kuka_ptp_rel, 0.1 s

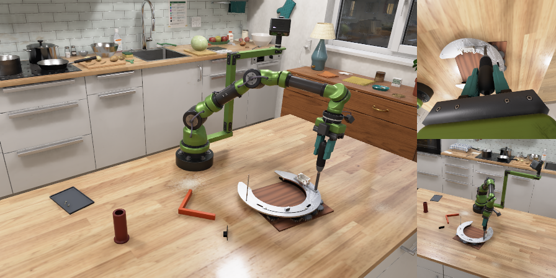R joints -34 46 -19 51 -28 107 77, 497 204 197, -1 -15 -99, 100 -2 0, 31. Camera 1101 -796 747, -71 56 -42, 61 79 3

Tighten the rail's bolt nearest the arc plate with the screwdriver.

PTP_REL {A1 -0.02, A2 0.01, A3 0.02, A4 0.17, A5 0.11, A6 -0.25, A7 0.15}
GRIP(0.0)
